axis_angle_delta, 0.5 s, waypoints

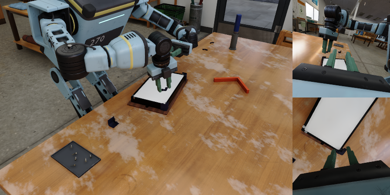R 527 -88 108, 0 21 -98, 48 86 18, 34. L 452 63 185, 0 -100 0, -100 0 0, 29. Base. Camera 1005 -856 645, -50 67 -55, 80 59 0

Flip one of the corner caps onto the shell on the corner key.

right position: 1.1 -1.0 -2.5; rotation: -0.94 0.03 -0.34 12.0; gripper: 3.2
left position: 0.0 0.0 0.0
